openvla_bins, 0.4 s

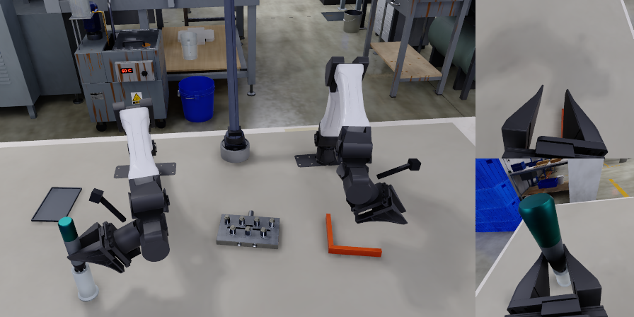R -357 200 931, -88 48 -1, -31 -55 77, 30. L 410 140 1070, 60 72 34, -23 57 -79, 40. Camera 847, -1 -81 -58

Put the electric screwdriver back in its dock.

128 132 131 128 128 128 69 128 128 128 128 128 128 136
